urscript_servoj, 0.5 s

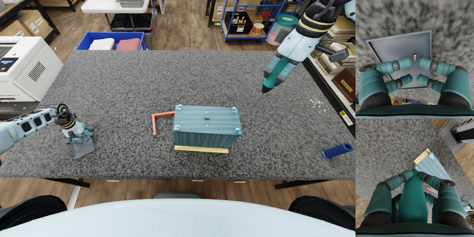R joints 96 63 -77 104 -82 107 88, 454 -288 1160, 1 1 -100, -70 71 0, 6, tips 22 -10 128, 19 12 129, -19 5 127, -19 -8 128. L joints 53 59 -90 56 -85 61 -74, 420 487 764, -13 -5 -99, 36 -93 0, 8, tips 19 12 109, 19 -12 109, -19 -12 109, -19 12 109. Torso joints 773. Base. Head 0 58. Camera 123 0 1459, 53 0 -85, 0 -100 0
servoj([1.6837, 1.0922, -1.3357, 1.8137, -1.4328, 1.8678, 1.5379]) # right
rq_move(241) # right
set_thumb([0.022, -0.010, 0.128]) # right
set_index([0.019, 0.012, 0.129]) # right
set_middle([-0.019, 0.005, 0.127]) # right
set_ring([-0.019, -0.008, 0.128]) # right
servoj([0.9301, 1.0236, -1.5625, 0.9759, -1.4919, 1.0719, -1.2870]) # left
rq_move(237) # left
set_thumb([0.019, 0.012, 0.109]) # left
set_index([0.019, -0.012, 0.109]) # left
set_middle([-0.019, -0.012, 0.109]) # left
set_ring([-0.019, 0.012, 0.109]) # left
set_torso([0.773])
set_base([0.000, 0.000, 0.0000])
set_head([0.0011, 1.0132])

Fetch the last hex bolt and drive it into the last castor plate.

servoj([1.6855, 1.0915, -1.3345, 1.8135, -1.4317, 1.8700, 1.5386]) # right
rq_move(255) # right
set_thumb([0.019, 0.010, 0.117]) # right
set_index([0.019, -0.021, 0.107]) # right
set_middle([-0.019, -0.021, 0.107]) # right
set_ring([-0.019, 0.021, 0.108]) # right
servoj([0.9504, 1.0603, -1.5605, 1.0299, -1.5031, 1.0925, -1.2659]) # left
set_thumb([0.019, 0.012, 0.108]) # left
set_base([0.000, 0.000, 0.0003])
